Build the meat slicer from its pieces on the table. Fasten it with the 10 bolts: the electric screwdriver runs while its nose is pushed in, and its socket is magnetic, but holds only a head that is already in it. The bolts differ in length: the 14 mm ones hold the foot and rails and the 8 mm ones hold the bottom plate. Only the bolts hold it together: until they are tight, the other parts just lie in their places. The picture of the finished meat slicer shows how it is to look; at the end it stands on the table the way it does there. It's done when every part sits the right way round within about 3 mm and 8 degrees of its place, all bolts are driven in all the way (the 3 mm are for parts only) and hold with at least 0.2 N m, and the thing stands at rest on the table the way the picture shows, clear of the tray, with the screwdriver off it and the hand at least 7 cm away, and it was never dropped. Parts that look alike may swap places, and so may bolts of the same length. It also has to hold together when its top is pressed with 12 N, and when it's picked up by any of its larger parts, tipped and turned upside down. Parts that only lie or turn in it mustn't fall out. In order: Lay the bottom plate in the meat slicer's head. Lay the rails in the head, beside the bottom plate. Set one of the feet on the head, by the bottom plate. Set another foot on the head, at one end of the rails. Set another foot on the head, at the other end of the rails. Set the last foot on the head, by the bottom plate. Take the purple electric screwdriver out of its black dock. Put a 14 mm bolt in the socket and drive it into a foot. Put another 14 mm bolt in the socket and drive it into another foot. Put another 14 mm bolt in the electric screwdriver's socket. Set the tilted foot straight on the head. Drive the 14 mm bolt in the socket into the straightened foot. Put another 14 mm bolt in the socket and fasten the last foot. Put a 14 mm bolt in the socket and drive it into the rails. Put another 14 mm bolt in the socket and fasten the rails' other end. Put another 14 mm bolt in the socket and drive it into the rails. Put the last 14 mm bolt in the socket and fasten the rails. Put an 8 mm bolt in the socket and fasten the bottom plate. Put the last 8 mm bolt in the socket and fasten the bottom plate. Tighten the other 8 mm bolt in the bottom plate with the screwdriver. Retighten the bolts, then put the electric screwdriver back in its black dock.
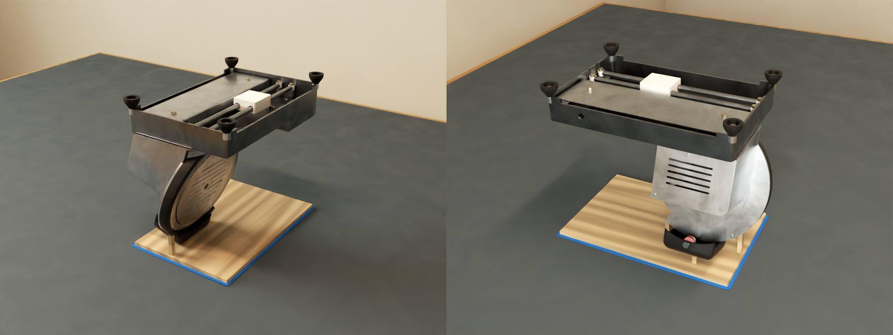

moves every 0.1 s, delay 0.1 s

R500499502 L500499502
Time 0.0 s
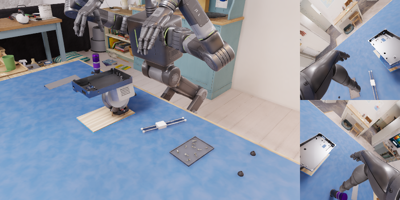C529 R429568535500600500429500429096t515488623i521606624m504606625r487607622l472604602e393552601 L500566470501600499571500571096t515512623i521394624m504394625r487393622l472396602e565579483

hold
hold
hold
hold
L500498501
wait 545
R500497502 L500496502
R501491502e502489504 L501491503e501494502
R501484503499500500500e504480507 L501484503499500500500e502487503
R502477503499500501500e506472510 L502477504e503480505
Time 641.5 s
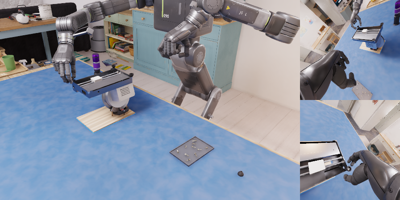C529 R415604485507600498491499400039t515521625i524577625m506573625r490540562l478540556e424555587 L520575462500600500598501517019t517477606i517429607m506456574r490460566l479461560e617549474

R500498502i500498500r500500502
R500497502r500501503l501499503
R500494502r500500502l501500501
R500490501r500500501l501499501
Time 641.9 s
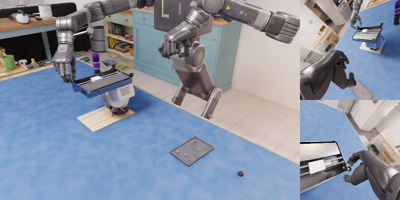C529 R415604485507600498491499400038t515520625i524574625m506573625r490540565l478540559e424555587 L520575462500600500598501517019t517477606i517429607m506456574r490460566l479461560e617549474

R500487501
R500485502e497490501
R500485502
R499488502
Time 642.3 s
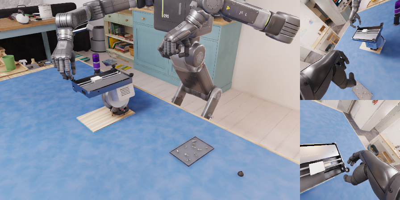C529 R415599485507600498491499400038t515520625i524574625m506573625r490540566l479539560e423553588 L520575462500600499598501517019t517477606i517429607m506456574r490460566l479461560e617550474

R500492501
hold
hold
hold
hold
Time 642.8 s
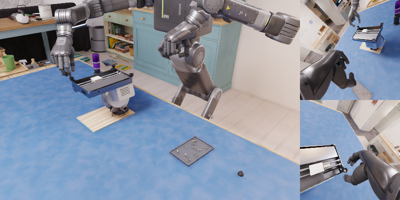C529 R415597485507600498491499400038t515520625i524574625m506573625r490540566l479539560e423551588 L520575462500600500598501517019t517477606i517429607m506456574r490460566l479461560e617550474

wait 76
L501501499
L504504495500499499500
L508510488501496498500
L512516480502494497500
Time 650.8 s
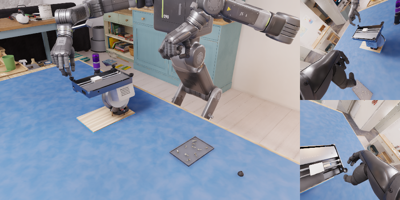C529 R415597485507600498491499400038t515520625i524574625m506573625r490540566l479539560e423551588 L521576461500600500598500518019t517477606i517429607m506456574r490460566l479461560e618550474

L516523473503493496500
L520528466503491496500
L522532462503490496500
L523532461503490495500
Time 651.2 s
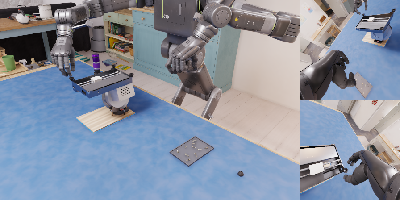C529 R415597485507600498491499400038t515520625i524574625m506573625r490540566l479539560e423551588 L528587449505600505596494529019t517477606i517429607m506456574r490460566l479461560e620549476

L523532462504491495500
L523532462504492495500
L524533464503492496500
L526533465503493496500
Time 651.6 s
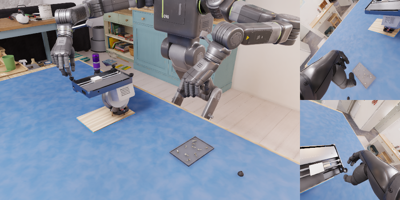C529 R415597485507600498491499400038t515520625i524574625m506573625r490540566l479539560e423551588 L537600433511599512591486539019t517477606i517429607m506456574r490460566l479461560e620551476

L527533466502493497500
L527533467501493497500
L529534469500493498500
L531534472499493499500
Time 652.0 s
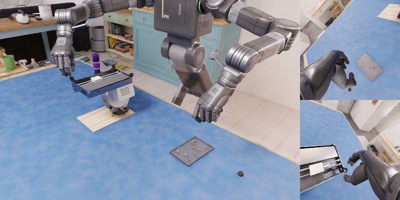C529 R415597485507600498491499400038t515520625i524574625m506573625r490540566l479539560e423551588 L548614420513598517586480548019t517477606i517429607m506456574r490460566l479461560e618556476

L533534475496492501500
L534534479494491502500
L536534482492490503500
L536534484490490504500
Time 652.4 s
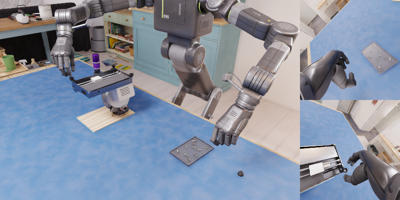C529 R415597485507600498491499400038t515520625i524574625m506573625r490540566l479539560e423551588 L561628409510599513580484558019t517477606i517429607m506456574r490460566l479461560e618559477

L534533487490491505500
L529532490491492505500e507505507
L521528494493493504500
L513523497495496502500
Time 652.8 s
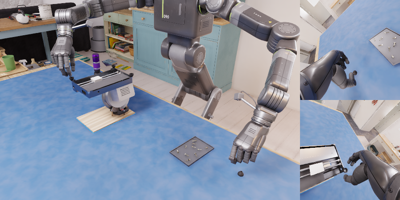C529 R415596485507600498491499400038t515520625i524574625m506573625r490540566l479539560e423551588 L573642404503600502573497568019t517477606i517429607m506456574r490460566l479461560e622561480

L507517500497498501500
L502510501
L500505502
hold
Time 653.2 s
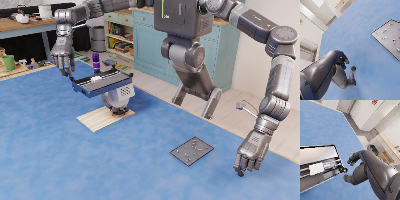C529 R415597485507600498491499400038t515520625i524574625m506573625r490540566l479539560e423551588 L576649403501600499571500570019t517477606i517429607m506456574r490460566l479461560e622565481

hold
hold
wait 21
L500500500
L500504499
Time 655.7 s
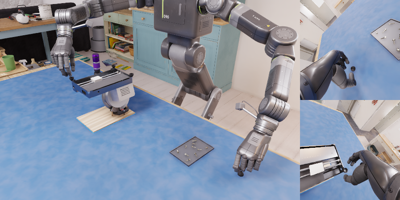C529 R415597485507600498491499400038t515520625i524574625m506573625r490540566l479539560e423551588 L576649403501600499571500570019t517477606i517429607m506456574r490460566l479461560e621565481

L499508497
L498510496
L498510497500499500500
L499509499
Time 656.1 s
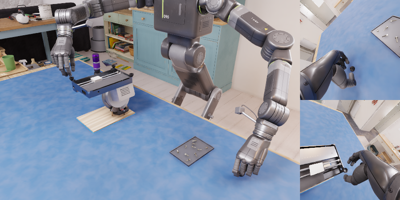C529 R415597485507600498491499400038t515520625i524574625m506573625r490540566l479539560e423551588 L575653401501600499571500570019t517477606i517429607m506456574r490460566l479461560e619569481

L500506501
L500504501
R500498502 L500503501
L500502501
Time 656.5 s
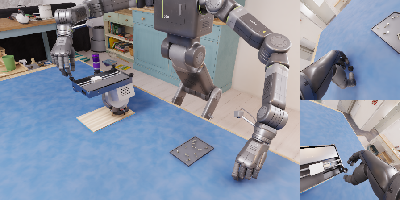C529 R415597485507600498491499400038t515520625i524574625m506573625r490540566l479539560e423551588 L575656401501600499571500571019t517477606i517429607m506456574r490460566l479461560e617572481

L500501501
hold
Li499500501
hold
Lt501497500i500503501
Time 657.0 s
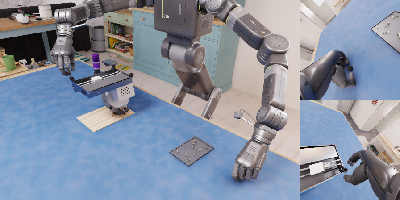C529 R415596486507600498491499400038t515520625i524574625m506573625r490540566l479539560e423551588 L575657401501600499570500571018t517477606i517430607m506456574r490460566l479461560e616573481

Lt500498500i500501501
Lt500495499i500503499m500500497r500500497l500500498
Lt500496499i500503499l501500497
Lm500500497r500500497
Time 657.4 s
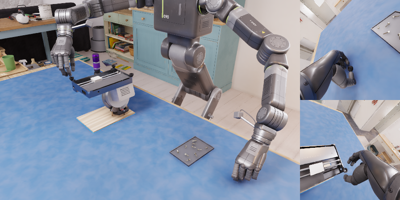C529 R415596485507600498491499400038t515520625i524574625m506573625r490540566l479539560e423551588 L575657401501600499570500571014t517473606i517432606m506456572r490460564l479461559e616573481

Li500502500m500500497r500500497l501500497
Lt500498500i500502500m500500497
R500499501 Lm500500497r500500497l500500498
Lt501498500i500502500m500500497r500499497l500500498
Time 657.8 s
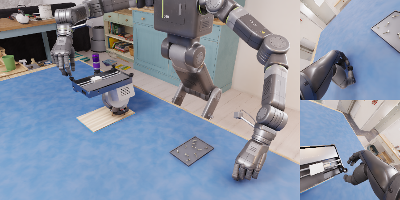C529 R415596485507600498491499400038t515520625i524574625m506573625r490540566l479539560e423551588 L575657401501600499570500571009t517470605i518435606m506456568r490460561l479461555e616573481

Lt501498500i500502500m500500497l500499498
Lt501498500i500503501m500500497r500499498l500499498
Lt500498500m500499498
Lt500498500m500499498r500499499l500499499
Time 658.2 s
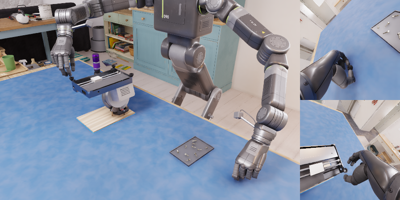C529 R415596485507600498491499400038t515520625i524574625m506573625r490540566l479539560e423551588 L575657401501600499570500571006t518468605i518437606m506456565r490459558l479460553e616573481

Lt500497500i500503500
Lr499499499l500499499
hold
Lt500497499i500504499
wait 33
Lt501496499
hold
hold
hold
hold
hold
hold
Ri500499500 L501500502
R501498501499500499500t500501499m500499500 L501497502
